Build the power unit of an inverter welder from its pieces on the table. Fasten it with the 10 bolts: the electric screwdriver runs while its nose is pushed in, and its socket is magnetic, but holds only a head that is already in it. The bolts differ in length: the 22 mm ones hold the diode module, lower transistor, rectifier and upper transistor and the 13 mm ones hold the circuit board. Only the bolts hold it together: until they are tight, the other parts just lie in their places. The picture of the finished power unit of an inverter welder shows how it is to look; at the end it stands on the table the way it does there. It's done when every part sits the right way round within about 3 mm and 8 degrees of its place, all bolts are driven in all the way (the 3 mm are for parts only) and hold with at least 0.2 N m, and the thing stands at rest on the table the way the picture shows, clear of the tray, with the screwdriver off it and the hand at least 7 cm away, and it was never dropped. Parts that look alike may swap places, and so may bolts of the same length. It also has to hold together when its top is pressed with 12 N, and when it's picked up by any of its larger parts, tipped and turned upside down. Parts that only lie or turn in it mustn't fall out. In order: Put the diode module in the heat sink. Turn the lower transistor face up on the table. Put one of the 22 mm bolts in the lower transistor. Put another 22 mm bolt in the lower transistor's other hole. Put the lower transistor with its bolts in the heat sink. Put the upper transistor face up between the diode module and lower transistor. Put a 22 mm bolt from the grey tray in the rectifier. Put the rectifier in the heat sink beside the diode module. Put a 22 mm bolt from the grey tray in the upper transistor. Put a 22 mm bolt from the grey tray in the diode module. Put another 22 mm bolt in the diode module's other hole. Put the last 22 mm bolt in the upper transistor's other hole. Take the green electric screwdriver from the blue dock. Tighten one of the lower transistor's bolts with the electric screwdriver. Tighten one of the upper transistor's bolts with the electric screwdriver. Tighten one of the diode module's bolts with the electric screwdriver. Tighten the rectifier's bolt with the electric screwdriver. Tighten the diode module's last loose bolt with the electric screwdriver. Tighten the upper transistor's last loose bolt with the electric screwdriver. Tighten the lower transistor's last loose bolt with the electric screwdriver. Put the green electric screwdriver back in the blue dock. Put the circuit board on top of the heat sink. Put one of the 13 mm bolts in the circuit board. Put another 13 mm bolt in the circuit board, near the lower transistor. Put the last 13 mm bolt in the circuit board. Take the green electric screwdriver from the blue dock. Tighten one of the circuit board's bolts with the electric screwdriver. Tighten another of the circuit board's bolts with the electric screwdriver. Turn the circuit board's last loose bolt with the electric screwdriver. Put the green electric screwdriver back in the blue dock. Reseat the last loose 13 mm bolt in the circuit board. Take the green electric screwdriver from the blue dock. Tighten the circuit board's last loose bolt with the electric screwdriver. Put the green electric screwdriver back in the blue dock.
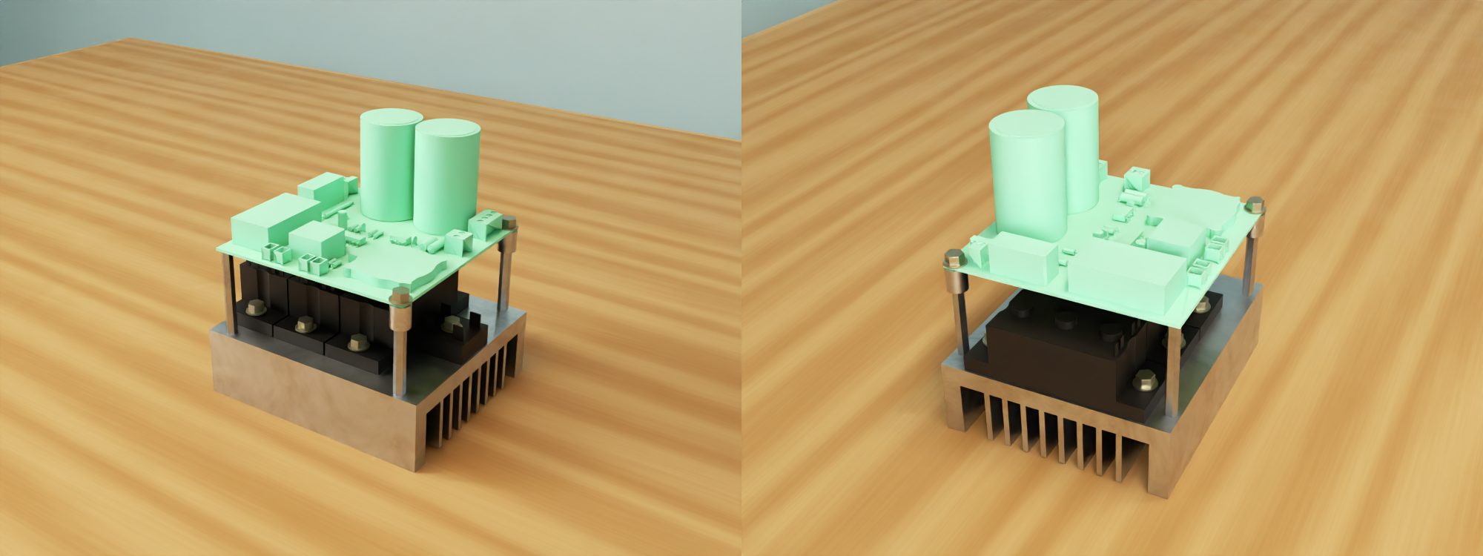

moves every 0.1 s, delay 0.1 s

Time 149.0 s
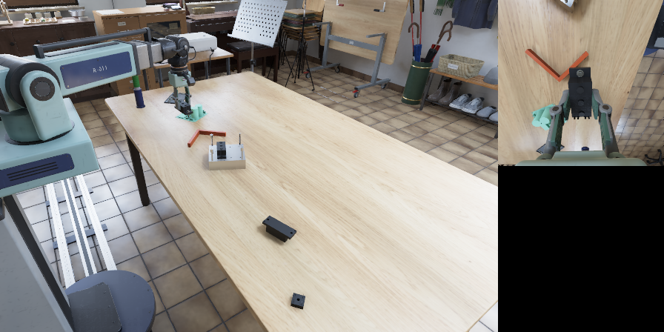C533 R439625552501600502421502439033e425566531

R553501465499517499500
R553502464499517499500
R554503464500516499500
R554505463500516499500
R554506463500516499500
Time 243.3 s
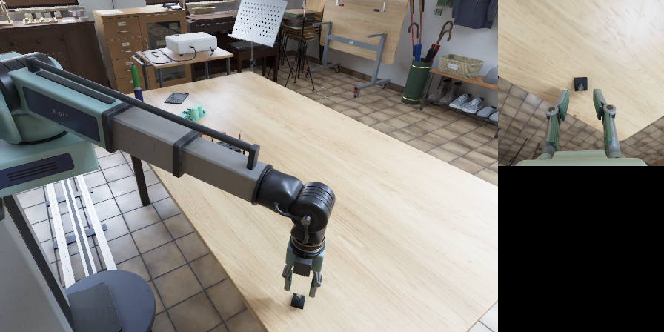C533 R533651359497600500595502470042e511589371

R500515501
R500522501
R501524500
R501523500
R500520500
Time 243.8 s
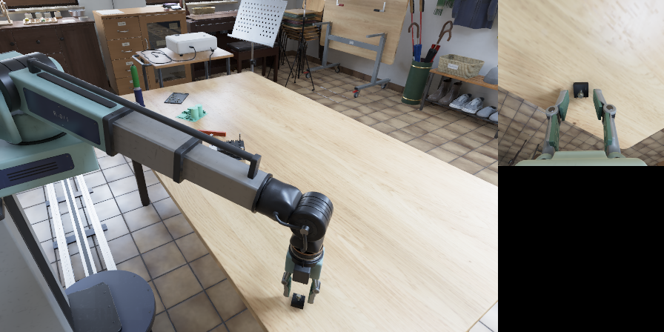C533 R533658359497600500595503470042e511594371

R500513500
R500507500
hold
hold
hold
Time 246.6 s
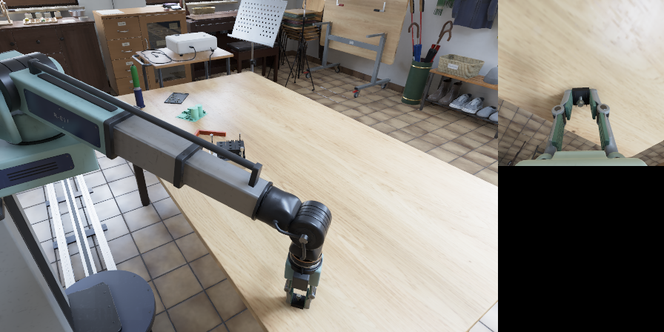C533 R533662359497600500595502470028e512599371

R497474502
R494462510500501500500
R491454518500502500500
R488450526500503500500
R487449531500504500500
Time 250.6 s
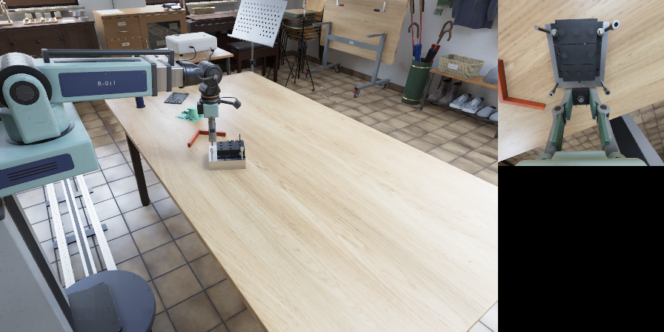C533 R470639510499600502511502401028e451577497

hold
hold
hold
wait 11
R499502501500501500500
R497503502500501501500
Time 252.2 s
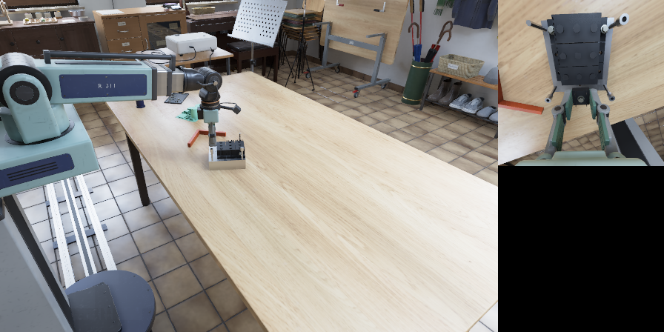C533 R470642510499600502511502401028e451580496

R497505502
R498506501
R500507500
R500507500
R500507500
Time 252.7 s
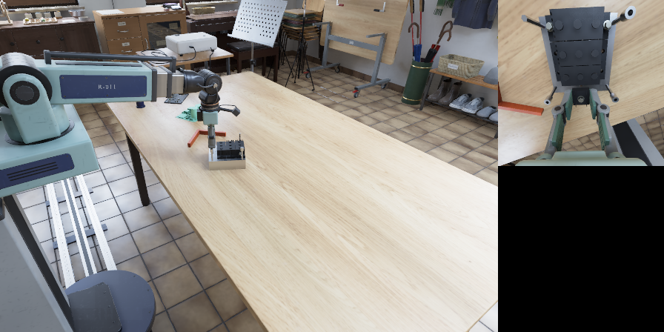C533 R469645510498600502510502400028e450582497

R500507500
R500507500
R501507500
R501507500
R501506500
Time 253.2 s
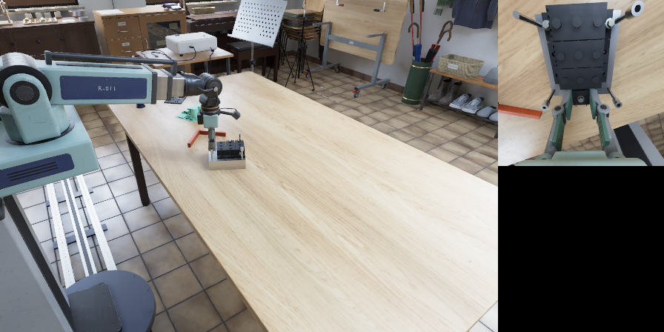C533 R469648510498600502510502400028e451584497

R501505500
R500505500
R500505500
R500505500
R500504500
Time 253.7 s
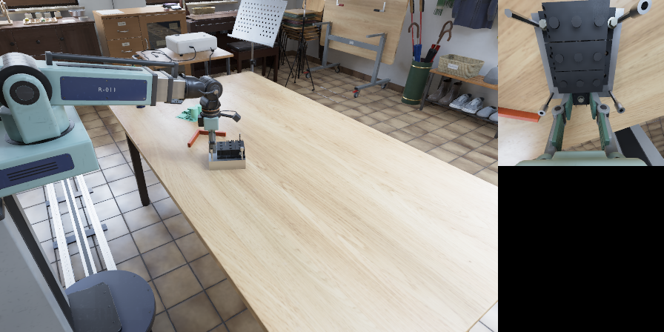C533 R469650510498600502510502400028e451586497

R500504500
R500504500
R500505500
R500505500
R500504500
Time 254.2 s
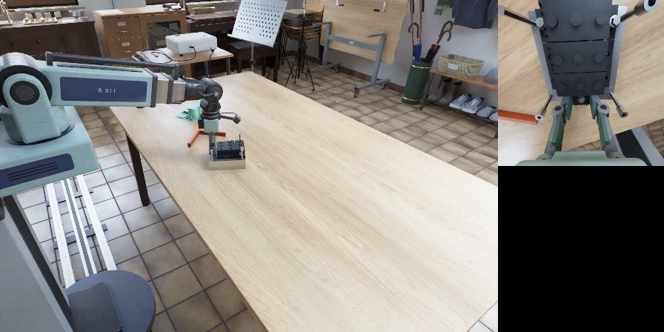C533 R469652510498600502510502400028e451588497

R500504500
R500505500
hold
R500500500
hold
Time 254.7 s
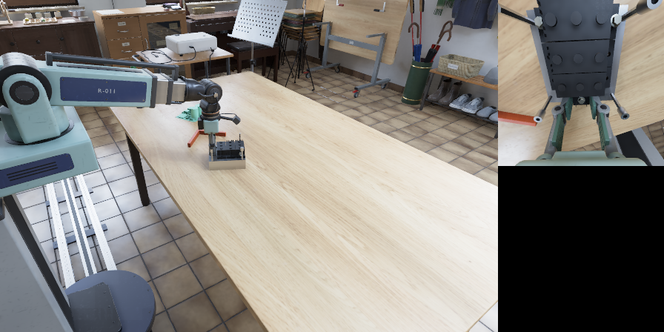C533 R469653510499600502510502400028e451589497

hold
hold
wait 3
R500500500500500500514
R500500500500500500510
hold
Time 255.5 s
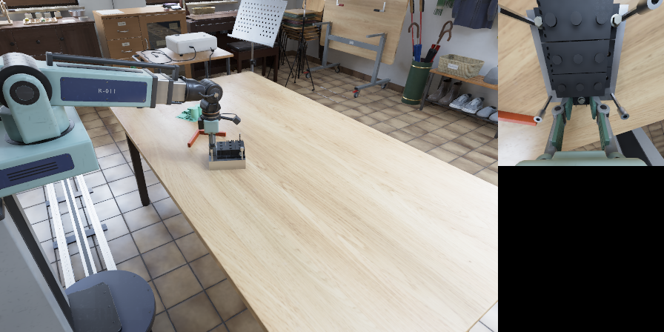C533 R469653510498600502510502400033e451589497

hold
hold
hold
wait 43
R500496500
R500486500
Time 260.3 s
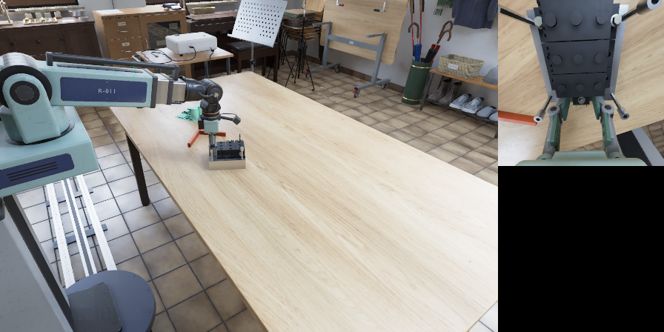C533 R469652510498600502510502400038e451589497

R500474500
R500465500
R504463503500502498500
R513466511500506494500
R523473520500509489500
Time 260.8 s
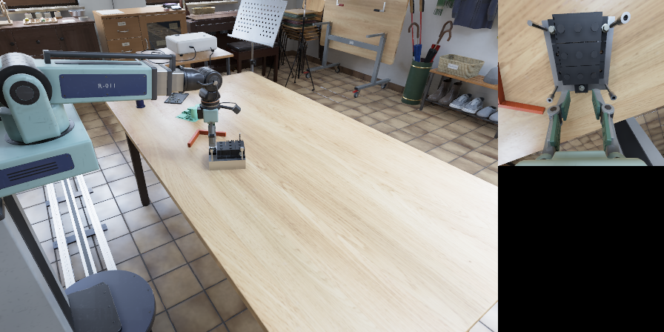C533 R470641511500600502509502400038e451580497

R532479527500512486500
R536484530500514484477
R537485530500515484500
R535486529499514484500
R533487527499513485500
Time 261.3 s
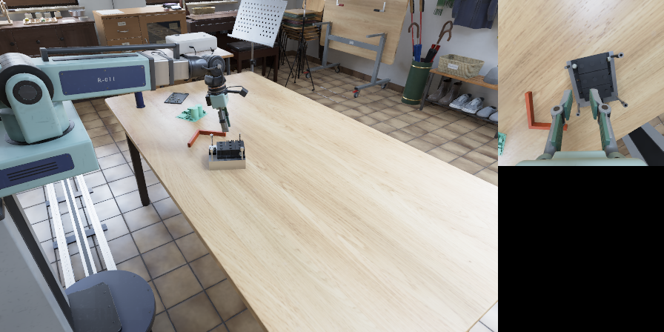C533 R483633522520598500491501400017e453573507

R528489524498512486500
R522491519499509489500
R514493513499506492500
hold
hold
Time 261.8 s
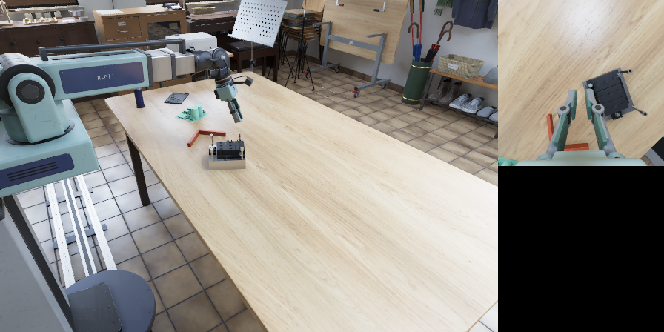C533 R494629530535593493477502403015e456572518

hold
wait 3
B500501500
B500506500
B500512500
B500519500
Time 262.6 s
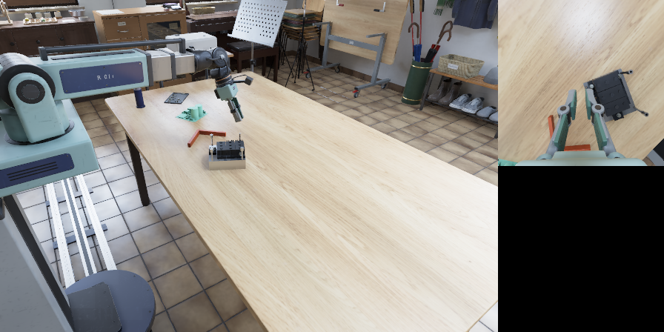C533 R494628531536593493476502403015e455572520

B500526500
B501532499
B501538499
B500543499
R499500500500501500500 B500549500
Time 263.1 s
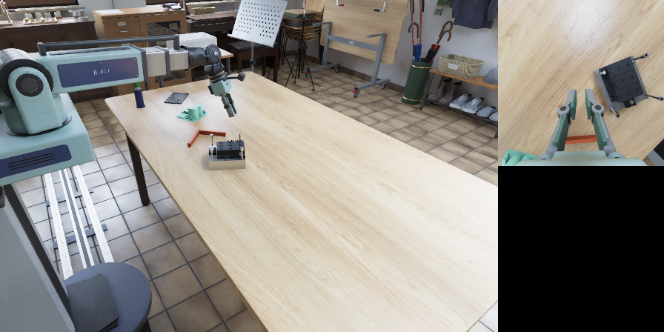C533 R486629543536593493476502403015e448572532

R500500501 B500553500
B500558499
B501562499
B501565499
B500568499
